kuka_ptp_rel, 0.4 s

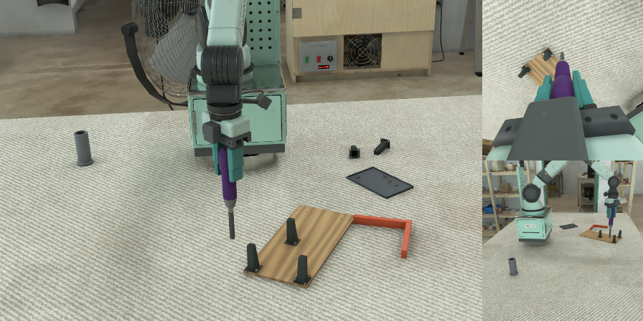R joints -11 42 -15 91 13 49 41, 536 -26 219, 0 0 -100, -78 -62 0, 35. Camera 1819 -6 840, -91 0 -42, 3 100 -4

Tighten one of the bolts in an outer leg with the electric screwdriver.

PTP_REL {A1 -0.79, A2 4.98, A3 1.55, A4 -4.36, A5 0.37, A6 -0.45, A7 0.16}
GRIP(25.0)
